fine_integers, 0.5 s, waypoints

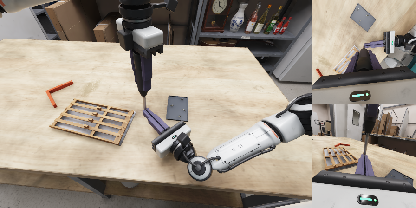R 478 -33 84, 88 47 -4, 47 -88 0, 3. L 487 -28 224, 1 0 -100, -88 -47 -1, 36. Base. Camera 148 -13 499, 66 -11 -74, -16 -99 0
47832,-3275,8396,-19941,-5032,-19095,287,48703,-2818,22443,-26901,16159,-98,3623,0,0,0

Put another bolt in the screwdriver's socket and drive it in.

47868,-3241,8617,-19839,-4985,-19199,536,48734,-2866,22754,-26878,16177,32,2641,0,0,-3
